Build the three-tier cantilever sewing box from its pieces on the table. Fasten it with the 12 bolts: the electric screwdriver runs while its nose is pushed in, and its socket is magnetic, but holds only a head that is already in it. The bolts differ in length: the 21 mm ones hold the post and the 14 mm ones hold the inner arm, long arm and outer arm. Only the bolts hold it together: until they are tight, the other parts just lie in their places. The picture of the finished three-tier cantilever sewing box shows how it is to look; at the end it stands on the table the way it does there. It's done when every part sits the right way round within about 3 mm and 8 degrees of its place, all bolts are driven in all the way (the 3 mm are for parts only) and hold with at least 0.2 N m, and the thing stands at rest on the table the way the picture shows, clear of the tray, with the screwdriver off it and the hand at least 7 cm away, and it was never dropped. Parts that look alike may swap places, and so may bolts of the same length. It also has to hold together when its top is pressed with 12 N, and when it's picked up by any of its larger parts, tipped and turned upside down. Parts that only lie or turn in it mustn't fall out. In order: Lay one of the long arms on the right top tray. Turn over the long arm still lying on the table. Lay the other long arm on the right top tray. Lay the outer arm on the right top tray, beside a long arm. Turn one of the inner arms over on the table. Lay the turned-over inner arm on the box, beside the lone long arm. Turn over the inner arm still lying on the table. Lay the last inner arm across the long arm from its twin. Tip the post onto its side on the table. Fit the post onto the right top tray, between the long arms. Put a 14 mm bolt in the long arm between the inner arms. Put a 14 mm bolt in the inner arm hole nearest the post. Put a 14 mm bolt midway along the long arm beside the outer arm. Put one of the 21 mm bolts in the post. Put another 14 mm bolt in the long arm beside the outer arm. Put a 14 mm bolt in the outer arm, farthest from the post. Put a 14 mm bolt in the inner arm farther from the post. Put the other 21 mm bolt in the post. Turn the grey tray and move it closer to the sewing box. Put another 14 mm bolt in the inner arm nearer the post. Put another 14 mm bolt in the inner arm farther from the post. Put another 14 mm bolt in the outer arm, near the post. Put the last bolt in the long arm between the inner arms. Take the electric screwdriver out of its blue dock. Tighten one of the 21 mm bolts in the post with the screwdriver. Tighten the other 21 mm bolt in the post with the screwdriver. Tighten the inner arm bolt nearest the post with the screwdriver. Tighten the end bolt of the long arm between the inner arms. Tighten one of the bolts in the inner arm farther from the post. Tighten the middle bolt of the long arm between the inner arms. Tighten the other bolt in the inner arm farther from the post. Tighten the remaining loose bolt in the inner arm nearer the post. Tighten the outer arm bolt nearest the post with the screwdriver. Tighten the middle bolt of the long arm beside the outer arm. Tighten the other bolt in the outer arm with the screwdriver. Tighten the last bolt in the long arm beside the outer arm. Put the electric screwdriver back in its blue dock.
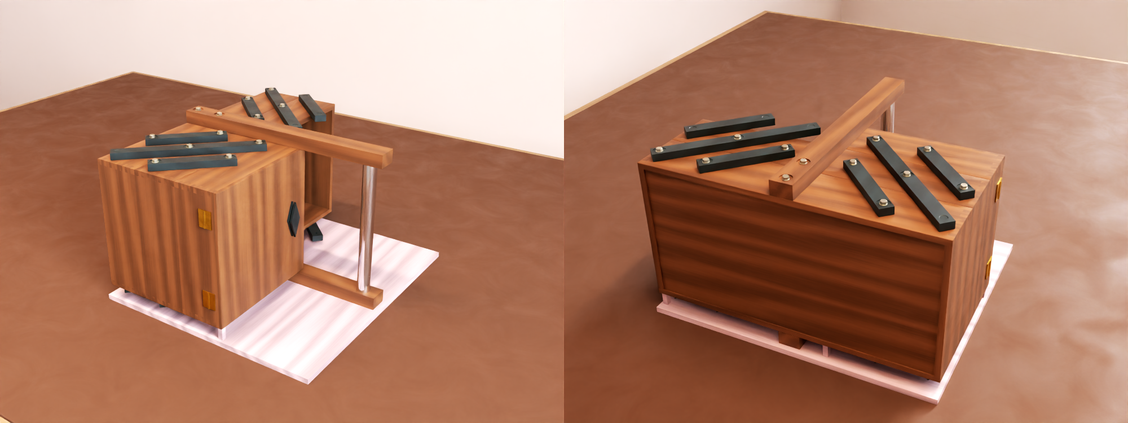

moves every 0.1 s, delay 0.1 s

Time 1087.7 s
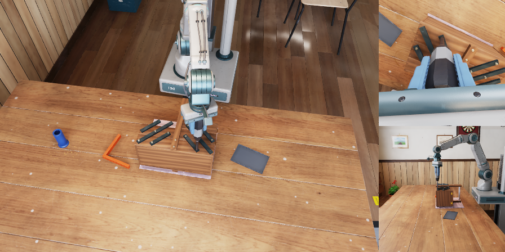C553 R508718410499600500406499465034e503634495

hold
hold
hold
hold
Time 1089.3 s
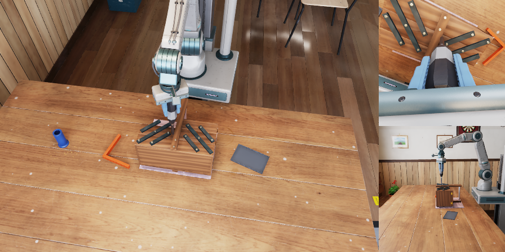C553 R484711425500600500406499465034e498628508

R493504505
R497501502
hold
hold
hold
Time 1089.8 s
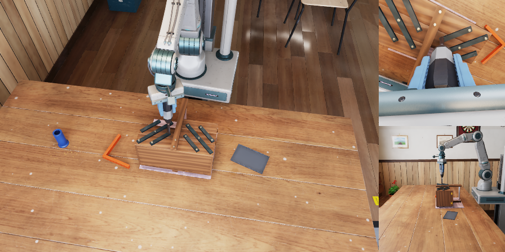C553 R481713427499600500406499465034e497628509

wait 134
R500499502
R498500505
R497500508
R498502506
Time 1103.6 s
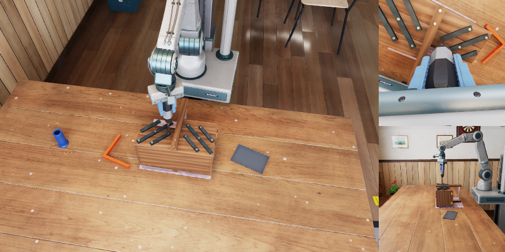C553 R481714428499600500406499465034e497628510

R499502502
R500502500
R500501500
R500501500
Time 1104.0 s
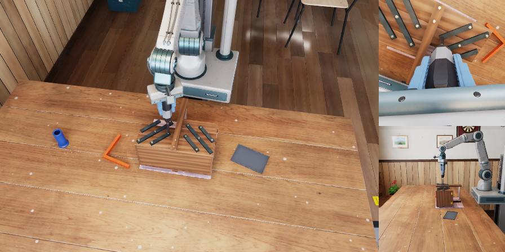C553 R480715429499600500406499465034e497628511

hold
R499502499
hold
hold
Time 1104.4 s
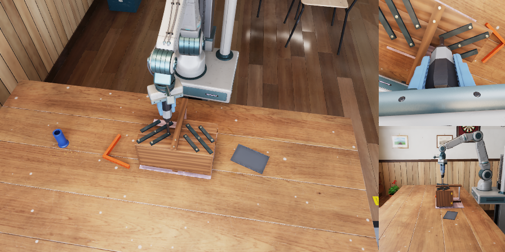C553 R480715429499600500406500465034e497628510

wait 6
R499503499
R499504499
R499504500
hold
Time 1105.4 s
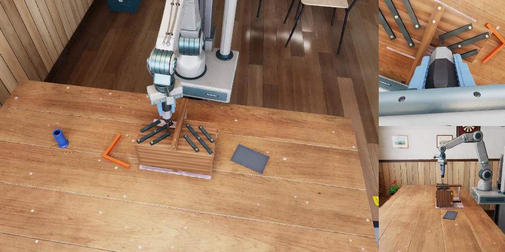C553 R480715428499600500406499465034e497628510

hold
hold
hold
hold
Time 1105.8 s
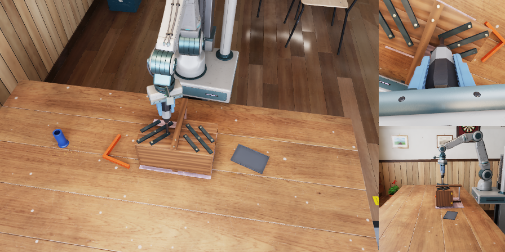C553 R480716429498600501406499465034e497628510

hold
R501502498
R502501498
hold
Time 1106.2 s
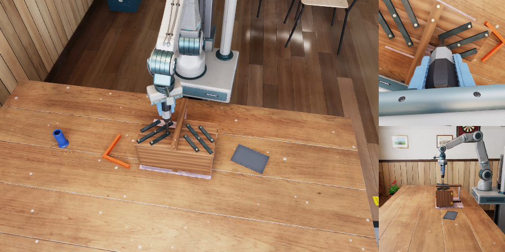C553 R480716429498600501406499465034e497628510

R502501498
R502501498
hold
hold
